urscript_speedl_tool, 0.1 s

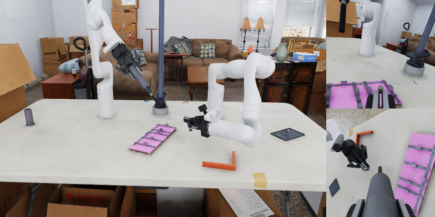R -130 251 1236, 58 75 -31, -76 64 10, 38. L 119 459 1148, -66 8 74, 73 -17 67, 2. Camera 585, 0 33 94, 100 0 0

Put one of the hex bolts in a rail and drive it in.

speedl(in_tool([-0.137, -0.097, 0.052, 0.18, 0.05, 0.02]), a=5) # right
rq_move(171) # right
speedl(in_tool([0.008, -0.020, 0.120, -0.04, 0.22, 0.45]), a=5) # left
rq_move(255) # left
